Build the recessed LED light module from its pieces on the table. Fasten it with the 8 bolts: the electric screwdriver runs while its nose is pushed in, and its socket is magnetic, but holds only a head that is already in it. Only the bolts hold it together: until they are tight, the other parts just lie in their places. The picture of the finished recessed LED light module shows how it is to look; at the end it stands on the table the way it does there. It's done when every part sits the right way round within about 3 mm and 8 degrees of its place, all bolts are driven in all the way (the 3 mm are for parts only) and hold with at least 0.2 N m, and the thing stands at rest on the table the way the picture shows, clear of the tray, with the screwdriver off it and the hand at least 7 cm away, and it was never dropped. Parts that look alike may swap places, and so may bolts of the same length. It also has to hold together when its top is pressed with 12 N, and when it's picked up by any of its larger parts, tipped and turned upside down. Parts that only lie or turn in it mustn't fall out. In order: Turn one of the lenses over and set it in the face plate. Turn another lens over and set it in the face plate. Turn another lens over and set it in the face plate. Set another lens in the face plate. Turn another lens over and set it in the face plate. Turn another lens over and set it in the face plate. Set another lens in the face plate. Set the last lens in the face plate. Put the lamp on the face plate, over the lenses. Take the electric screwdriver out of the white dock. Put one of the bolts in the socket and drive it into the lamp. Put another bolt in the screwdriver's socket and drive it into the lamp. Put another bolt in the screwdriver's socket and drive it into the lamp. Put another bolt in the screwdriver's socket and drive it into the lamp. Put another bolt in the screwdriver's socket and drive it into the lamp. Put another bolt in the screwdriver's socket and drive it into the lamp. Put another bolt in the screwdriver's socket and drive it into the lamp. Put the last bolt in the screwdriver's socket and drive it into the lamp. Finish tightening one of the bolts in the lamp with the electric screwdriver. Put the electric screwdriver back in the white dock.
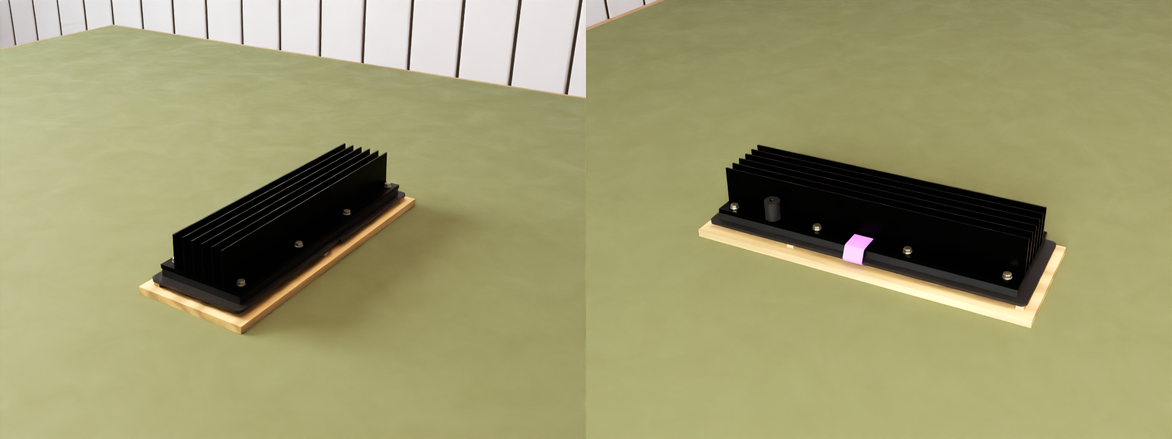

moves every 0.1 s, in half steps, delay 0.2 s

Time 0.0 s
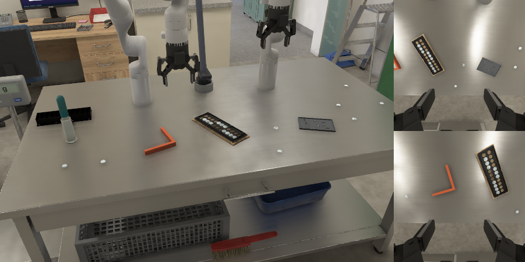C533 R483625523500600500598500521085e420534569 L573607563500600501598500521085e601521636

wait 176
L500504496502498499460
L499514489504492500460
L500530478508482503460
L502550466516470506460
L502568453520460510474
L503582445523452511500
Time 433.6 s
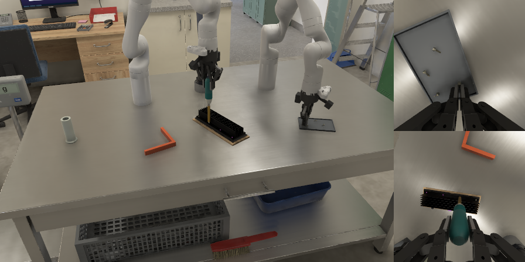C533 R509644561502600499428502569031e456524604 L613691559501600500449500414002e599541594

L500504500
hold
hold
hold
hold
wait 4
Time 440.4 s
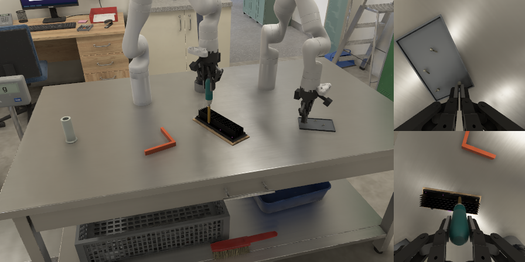C533 R509645560501600499428501569031e457524603 L611686558501600499438500422002e596539596

L459480488494562496500
L459482488494562496500
L461482488492562497500
L460482490492562497500
L461484492493560499500
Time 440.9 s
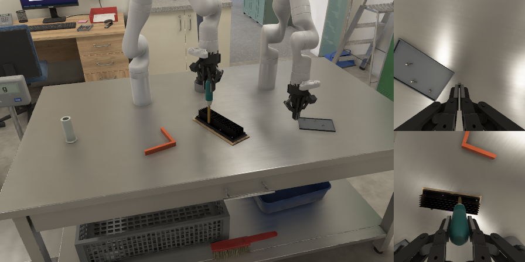C533 R509646560501600499428501569031e457525603 L601680556503600492406500466002e594534603

R498514501 L456484492492560502500
L457482489492562502500
L457482489492562502500
L459480488493562503500
L459482488494560505500
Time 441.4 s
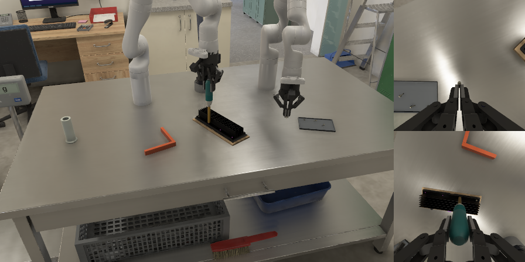C533 R509646560501600499428501569031e458525602 L590676553497599485403500522002e597532608

L460482490494560505500
L460484495493558508500
L460484495493558508500
L456488492492558511500
L453488489493558514500
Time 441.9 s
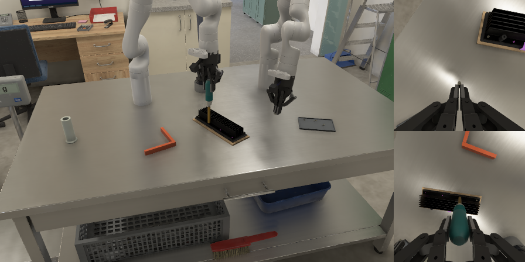C533 R509646560501600499428501569031e458525602 L578670551483597484433500574002e610532611

L454488491494556516500
L453488489493556519500
L453490489494556520500
L450494488497554526500
L444496489499554531500
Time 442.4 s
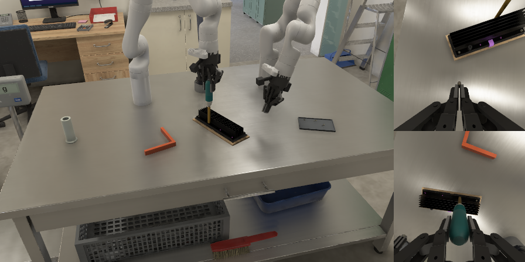C533 R509647560501600499428501569031e458525602 L566667548463592491479501598002e627541605

L442498490503548539500
L440500491506542546500
L442508490510530553500
L442514490511516561500
L443518492515506564500
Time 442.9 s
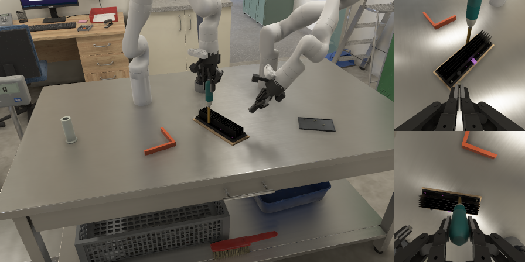C533 R509647560501600499428501569031e458525602 L552666545437577511517500598002e644563592

L446520493517502563500
L448524494515500559500
L456530492514498553500
L471532496511500537500
L487530500504500518500
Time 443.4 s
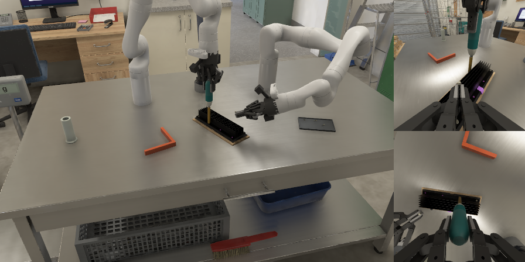C533 R509647560501600499428501569031e458525602 L538670543408533521522501597002e660610582

L496518500
L499510498
L499502498502500499500
L500502500
hold
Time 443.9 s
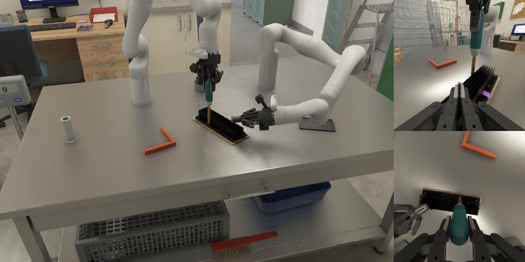C533 R509647560501600499428501569031e458525602 L536675542404520522522500598002e660630581

hold
hold
hold
hold
hold
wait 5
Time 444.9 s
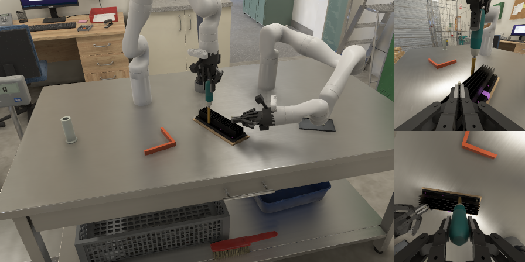C533 R509647560501600499428501569031e458525602 L536675542405520522522500598002e660629580

hold
hold
hold
hold
hold
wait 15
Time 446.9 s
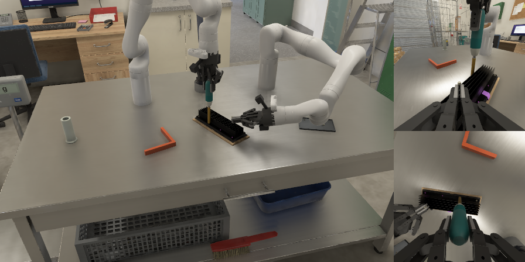C533 R509647560501600499428501569031e458525602 L536675542405520522522500598002e660629580

L500504500
L500516500
R498508501 L500526500
R498502501 L498522501
R498494501 L498512501
R498486501 L500506500
R499476503
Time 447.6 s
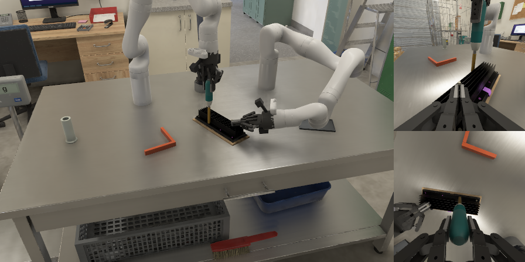C533 R509646560501600499428501569031e457525603 L535679542404520522522500597002e659632580

R501456502
R503450501
R503460501
R503474501
R501488502
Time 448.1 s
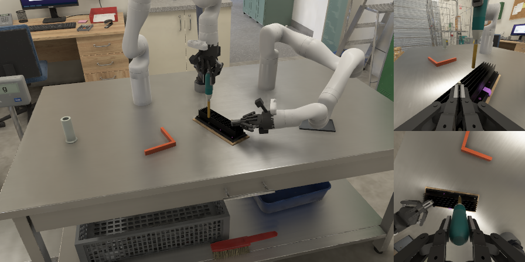C533 R509637561501600499428501569031e454523605 L535679542404520522522500597002e659633580

hold
hold
hold
hold
hold
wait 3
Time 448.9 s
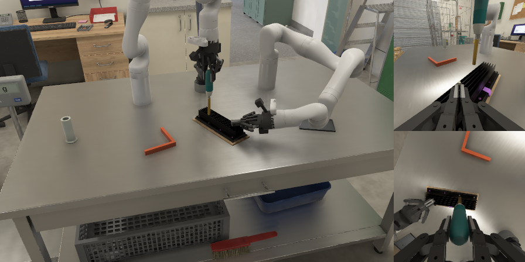C533 R509636561501600499428501569031e453523606 L535679542404520522522500597002e659633580

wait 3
R503494501 L500502500
R507486501500498500500 L502492499
R523478502500496500500 L511482504499498498500
R552476502500490500500 L530474517499494498500
R578476505500484500500 L550478531498488496500
R595480504500480500500 L568486545499484494500
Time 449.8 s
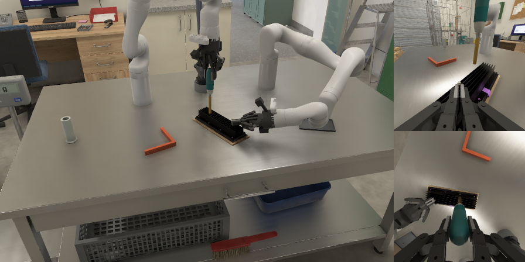C533 R513633561501600499426501568031e455523605 L537677543404521521521500598002e662629583

R604480504499478498500 L580492551499480494500
R605484506502476499500 L587500552499480494500
R602482505500476500500 L581504550499482494500
R601486503499478498500 L569506543499484494500
R597490505499478498500 L553508532500486496500
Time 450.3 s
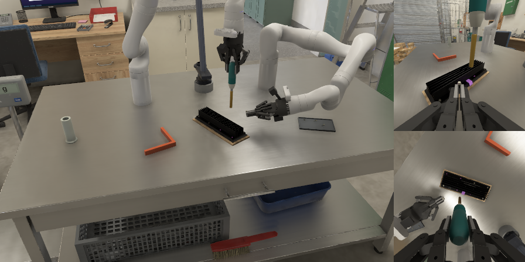C533 R538627562501600500415501552031e473531599 L556674555404526505506500600002e682621608

R589494506501480497500 L535504523501492497500
R572500508502484499500 L519500513501496497500
R545506505499490498500 L507500506
R521512501 L502502504
hold
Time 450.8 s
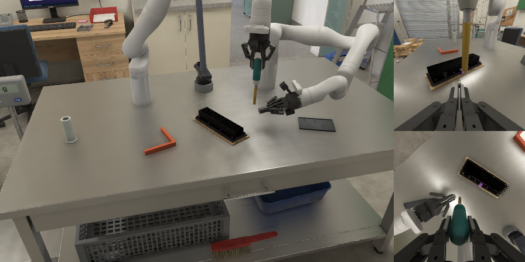C533 R559626563501600501407501538031e487541595 L566675561404529497496500600002e687618620

hold
hold
hold
R500498500
hold
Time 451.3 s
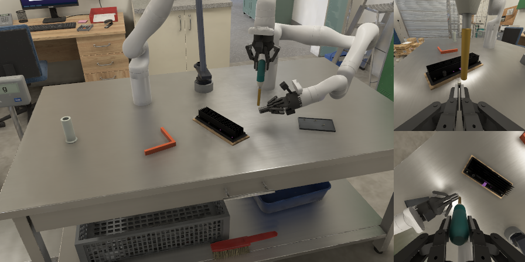C533 R561627564502600500407502536031e489542595 L566676562404529497497500600002e687618620

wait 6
L500500500500500504500
L500502500499500507500
R501500497500504500500 L500502500499500512500
R502502495500508500500 L497500499500500513500
R504504489500512500500 L499502498501500511500
